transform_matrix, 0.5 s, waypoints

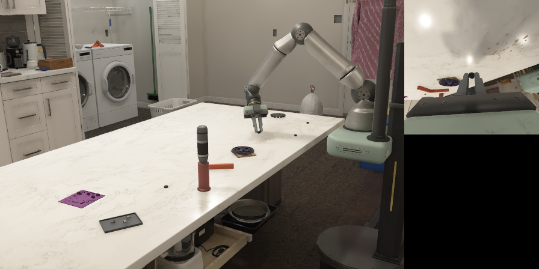R 458 203 56, -44 49 -75, -75 -66 1, 13. Base. Camera -461 1952 604, 56 -78 -28, -82 -57 -3
matrix: 0.495 -0.750 -0.439 0.458 -0.566 -0.661 0.492 0.203 -0.659 0.006 -0.752 0.056; gripper: 0.013
base: 0.000 0.000 0.000

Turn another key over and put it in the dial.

matrix: 0.384 -0.711 -0.589 0.435 -0.394 -0.703 0.592 0.291 -0.835 0.005 -0.550 0.029; gripper: 0.010
